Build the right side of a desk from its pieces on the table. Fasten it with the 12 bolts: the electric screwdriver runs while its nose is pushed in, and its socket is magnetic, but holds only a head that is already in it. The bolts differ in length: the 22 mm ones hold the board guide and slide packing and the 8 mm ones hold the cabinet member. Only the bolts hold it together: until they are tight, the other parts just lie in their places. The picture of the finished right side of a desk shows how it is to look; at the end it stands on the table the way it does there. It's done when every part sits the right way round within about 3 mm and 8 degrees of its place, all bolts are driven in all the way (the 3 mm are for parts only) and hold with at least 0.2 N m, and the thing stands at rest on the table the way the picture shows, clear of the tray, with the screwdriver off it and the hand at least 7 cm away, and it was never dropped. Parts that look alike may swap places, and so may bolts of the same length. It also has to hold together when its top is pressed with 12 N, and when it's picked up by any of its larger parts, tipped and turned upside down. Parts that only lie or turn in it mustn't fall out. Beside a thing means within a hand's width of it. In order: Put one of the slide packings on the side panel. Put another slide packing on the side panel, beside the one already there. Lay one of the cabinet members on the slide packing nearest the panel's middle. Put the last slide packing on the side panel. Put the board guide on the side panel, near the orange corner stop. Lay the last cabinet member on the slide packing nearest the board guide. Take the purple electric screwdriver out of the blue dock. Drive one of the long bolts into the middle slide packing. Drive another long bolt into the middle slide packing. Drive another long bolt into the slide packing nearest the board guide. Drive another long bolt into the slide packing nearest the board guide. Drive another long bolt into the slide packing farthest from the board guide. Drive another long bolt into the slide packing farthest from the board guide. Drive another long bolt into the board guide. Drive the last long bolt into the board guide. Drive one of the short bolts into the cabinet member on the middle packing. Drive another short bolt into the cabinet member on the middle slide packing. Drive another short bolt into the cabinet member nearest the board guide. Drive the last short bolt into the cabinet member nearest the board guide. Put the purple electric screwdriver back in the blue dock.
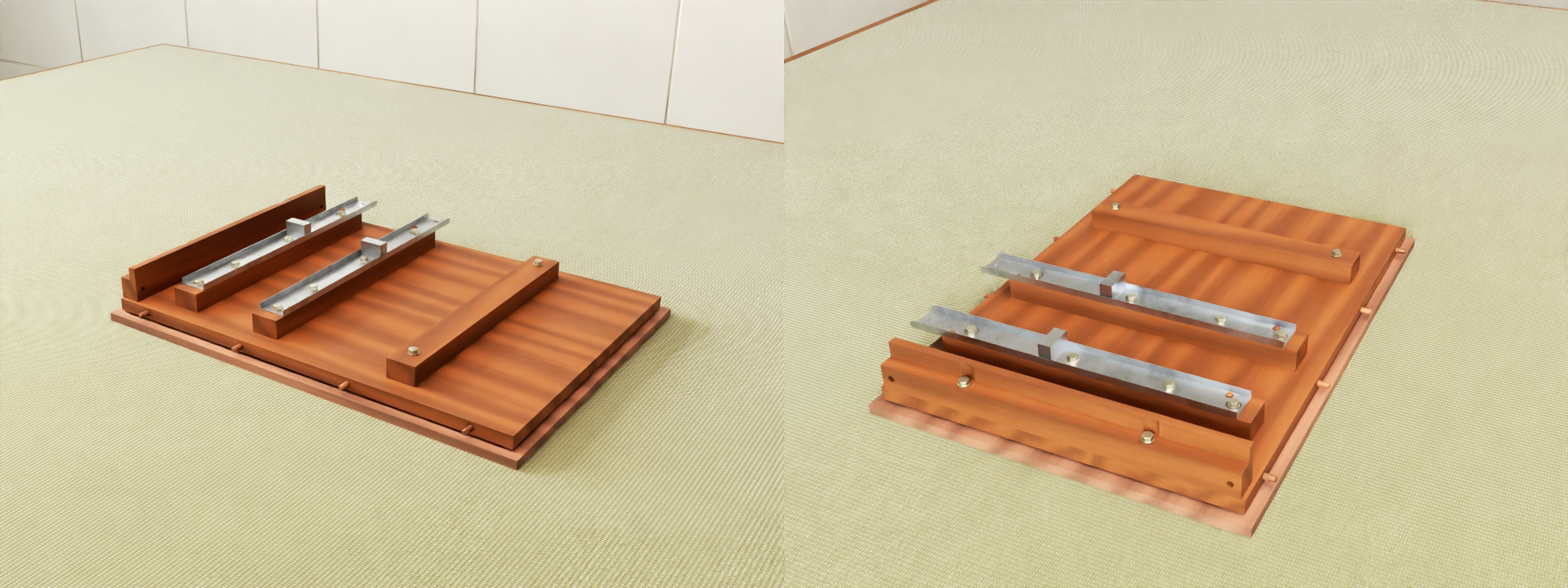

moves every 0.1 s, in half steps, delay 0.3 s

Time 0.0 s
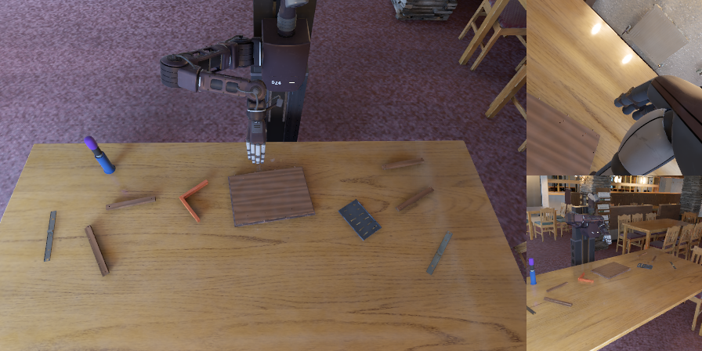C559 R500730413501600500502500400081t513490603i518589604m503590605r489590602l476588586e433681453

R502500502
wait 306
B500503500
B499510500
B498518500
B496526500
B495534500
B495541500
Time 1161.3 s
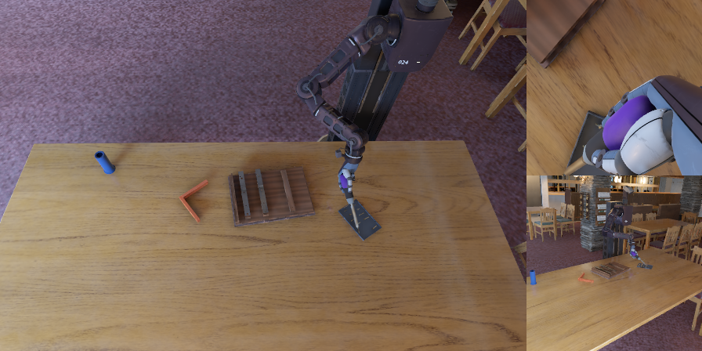C559 R582775399509548413485588546022t512521605i519555605m505557605r492536547l482535543e546724479

R504484498516522470500
R502484498516522470500e494478490
R502484498516522470500
R502484498516522470500
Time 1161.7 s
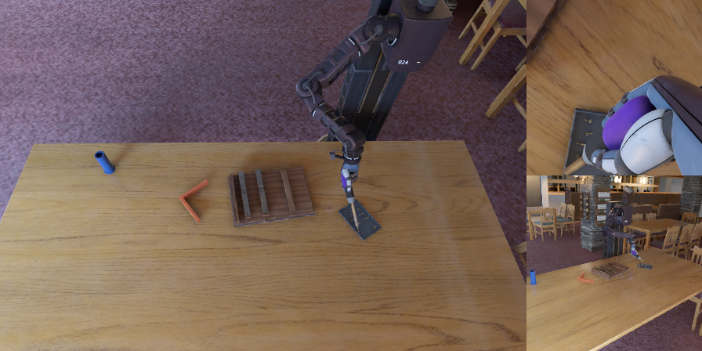C559 R583772399508556417510582556022t512521604i519555605m505557605r492536547l482535543e546722477

R504486498516524470500
R504484498516524472500
R504484498516524472500
R504484498516524472500
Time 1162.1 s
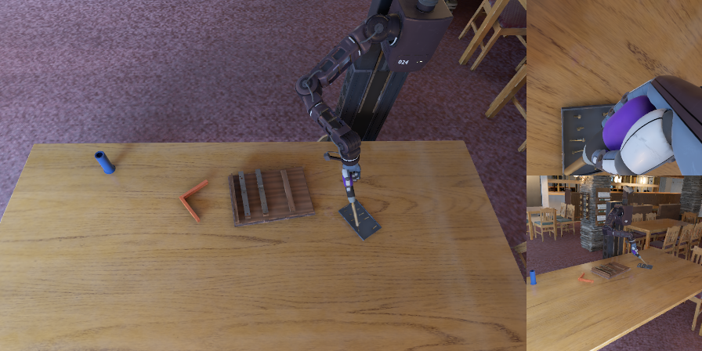C559 R583770398508563423535571561022t512521604i519555605m505557605r492536547l482535543e546720476

R502484498516524472500
R502484498516524472500
R504482498516526472500t500516496
R504484498516526472500
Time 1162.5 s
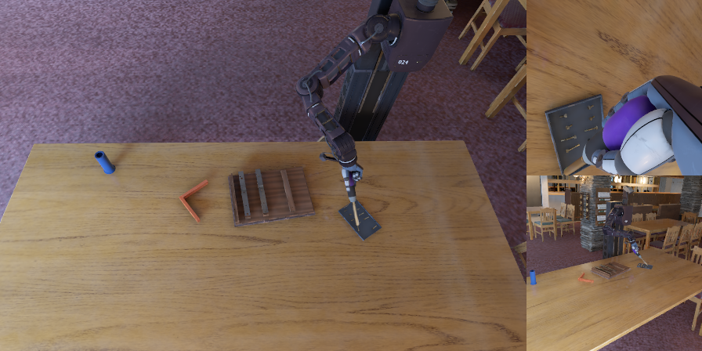C559 R583768398509570429558555561022t512521604i519555605m505557605r492536547l482535543e546720475

R504484496516526474500
R502486498514526474500
R504486498514528474500
R502486500514528474500
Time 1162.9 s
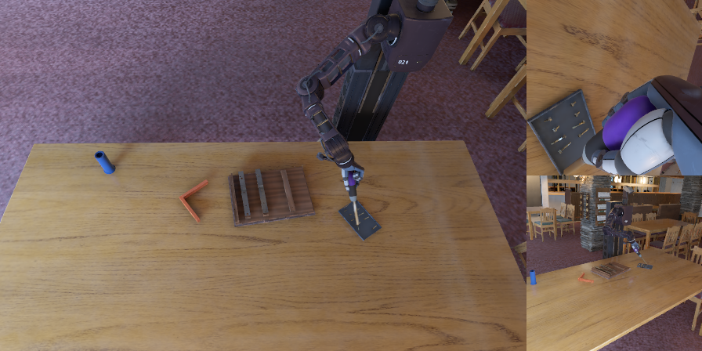C559 R584765397511575435576535554022t512521605i519555605m505557605r492536547l482535543e547721474

R502484496516528474500
R504484496516528476500
R504484496514528476500
R504484498514528476500
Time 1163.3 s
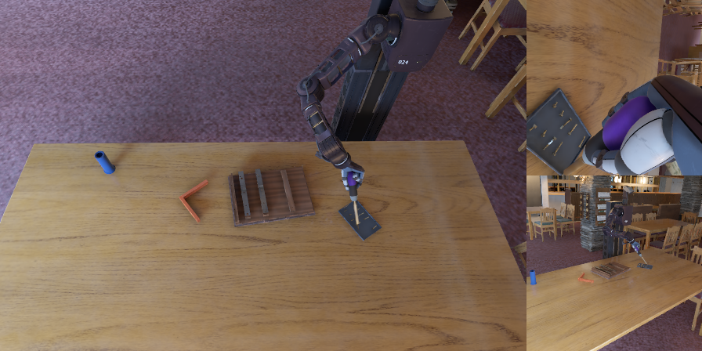C559 R584763396513579441590515541022t512521605i519554605m505557605r492536547l482535543e547722475

R504484498514530476500
R504486498514530476500i500493497
R504484496514530476500
R504484496514530478500
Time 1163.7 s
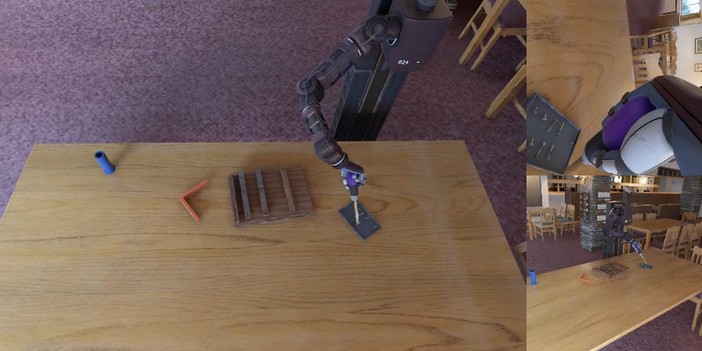C559 R585760395516583447597496523022t512521605i519554605m505557605r492536547l482535543e547723477

R506484496514530478500e490500512
R504486496514530478500
R504486498514532478500
R504484496514532478500
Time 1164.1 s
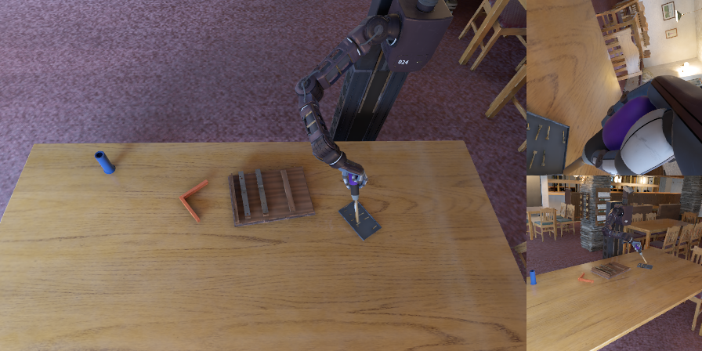C559 R585758394519585451598479502022t512521605i520554604m505557605r492536547l482535543e546724479

R504486498512532478500
R504486496512530480500
R506484494514528484500
R506478488518528486500
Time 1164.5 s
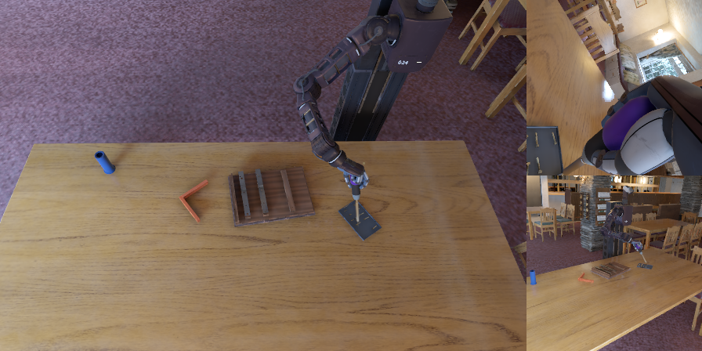C559 R586755393522587455591466479022t512521605i520554604m505557605r492536547l482535543e544724481

R508474486520528488500
R508468480524528490500
R510466480526528492500
R510464476528526494500t501517495
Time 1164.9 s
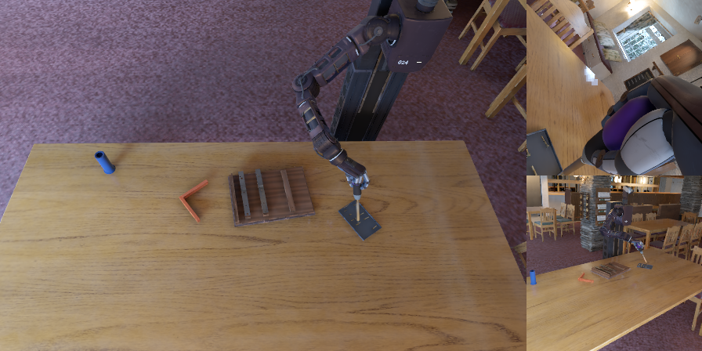C559 R586752391523589460581459457022t512521605i520554604m505557605r492536547l482535543e543723482

R510466476528526496500
R510466476526526498500
R510468476526528498500
R512470474526530500500
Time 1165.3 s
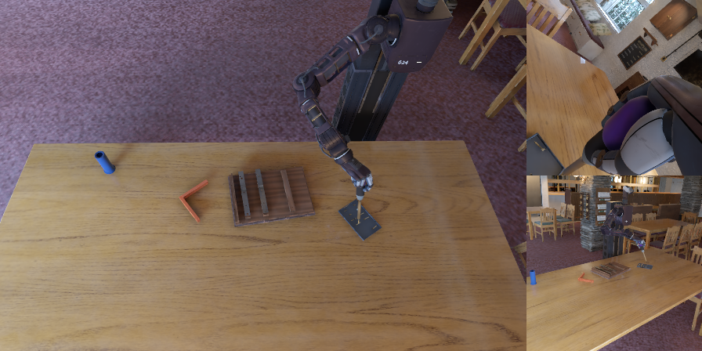C559 R588747387522594473569465437022t512521605i520554604m505557605r492536547l482535543e544718476

R512470474526530502500
R512472474526530502500
R508474474524528502500i498494498
R506476476524528504500
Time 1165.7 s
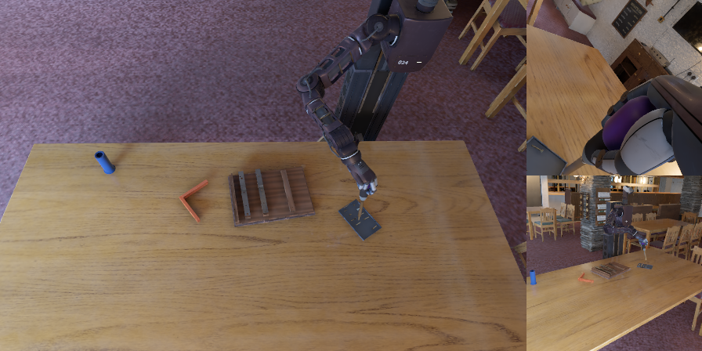C559 R589742382519597486555478420022t513521605i520554604m505557605r492536547l482535543e548714468

R494478484520528504500
R476482496516528504500e502474488
R454488511512528504500
R426494529506526502500
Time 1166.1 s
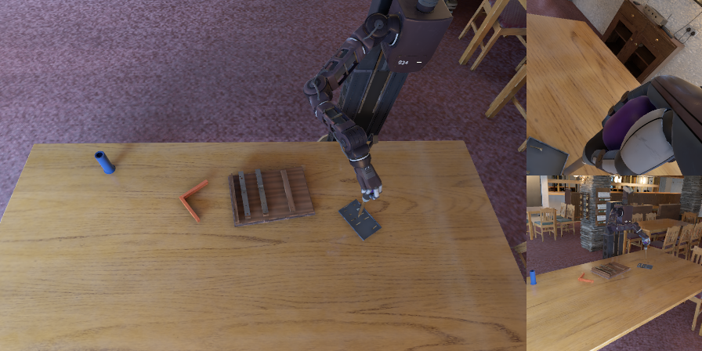C559 R590737377517599500539493408022t513521605i519554604m505557605r492536547l482535543e553709460

R411498539502524502500
R399498544500524500500
R397498544500524500500
R399498546500524500500
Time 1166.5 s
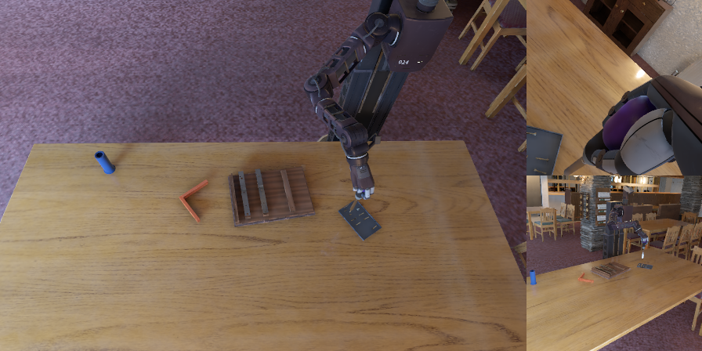C559 R579736379516599504521500402022t513521605i519554604m505557605r492536547l482535543e547706466

R397498548500524500500
R399498548500524500500t500516495
R401498543502524502500
R401498543502524502500
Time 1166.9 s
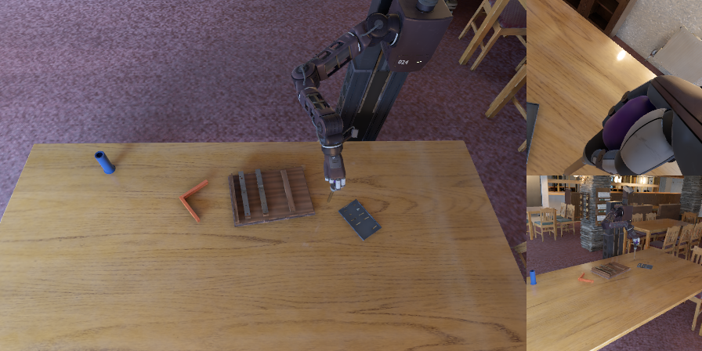C559 R559737387516599501505500400022t513521605i519554604m505557605r492536547l482535543e537704478

R399498544500524500500
R397496546500526500500i500494499
R397496546500526500500
R399496548500524502500
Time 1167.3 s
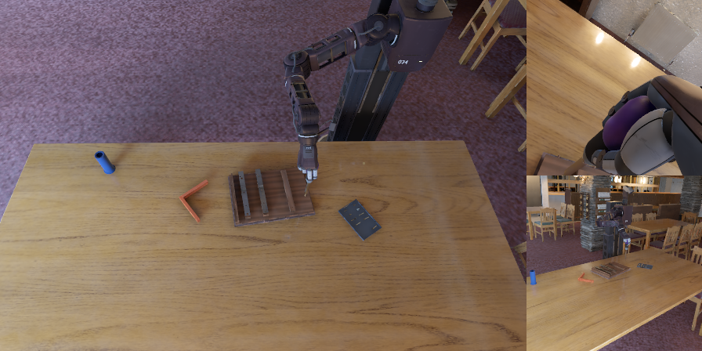C559 R538737396516599499488501401022t512521604i519554604m505557605r492536547l482535543e531699488

R401498547500524502500i499494498
R399498548500524502500
R399500546500526500500
R399498546500524500500
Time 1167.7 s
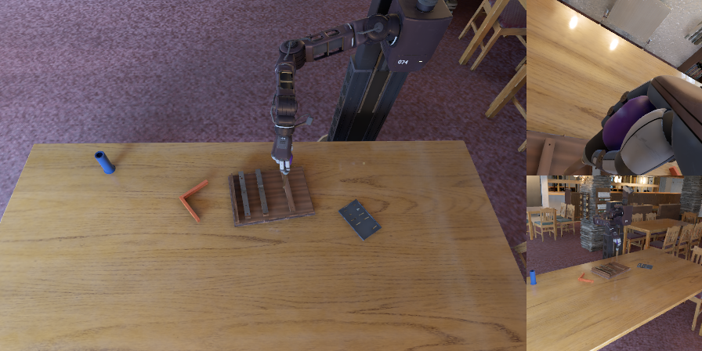C559 R518737404516599496472501404022t512521604i520554605m505557605r492536547l482535543e528694496

R405502545500524502500
R409506541500522502500m500490496
R422516533502520502500
R440526523502516500500
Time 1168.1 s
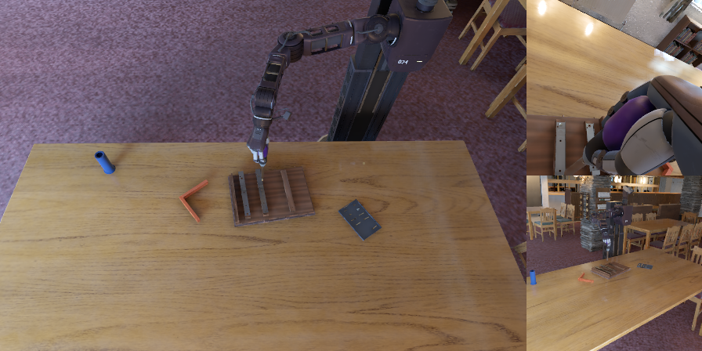C559 R497737413515599493456501410022t512521604i520554605m505557605r492536547l482535543e527691500

R464528517500510502500
R486518510
hold
Rt501516496
